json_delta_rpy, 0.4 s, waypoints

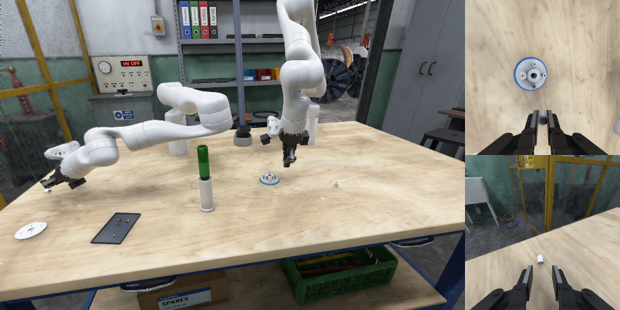R 356 -710 59, -44 -75 -50, -87 50 0, 30. L 415 74 87, -34 9 -93, -92 18 36, 13. Camera 1072 -216 415, -91 13 -40, 16 99 -2

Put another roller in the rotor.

{"right": {"position": {"x": -0.2, "y": -0.2, "z": -0.1}, "grip": 0.34}, "left": {"position": {"x": -0.4, "y": -32.3, "z": -20.0}, "rotation": {"roll": -0.5, "pitch": 3.3, "yaw": -2.1}, "grip": 0.00}}
